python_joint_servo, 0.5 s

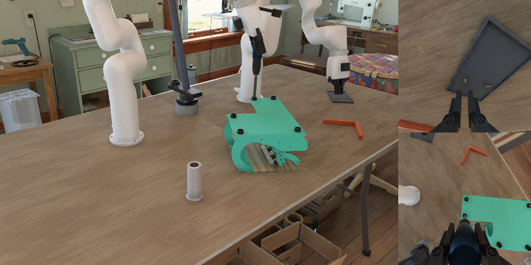R joints 28 -18 26 124 13 53 -13, 313 73 329, 17 31 -94, 87 -49 0, 34. L joints -84 6 31 145 26 27 87, 331 634 56, 25 -8 -97, 31 95 0, 11. Camera 1173 -911 616, -69 58 -43, 64 77 0
right.servo_j([0.482, -0.320, 0.458, 2.158, 0.227, 0.926, -0.226])
right.gripper.move(0.034)
left.servo_j([-1.458, 0.102, 0.543, 2.539, 0.448, 0.468, 1.513])
left.gripper.move(0.011)

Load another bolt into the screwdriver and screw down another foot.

right.servo_j([0.483, -0.321, 0.460, 2.182, 0.231, 0.903, -0.228])
right.gripper.move(0.020)
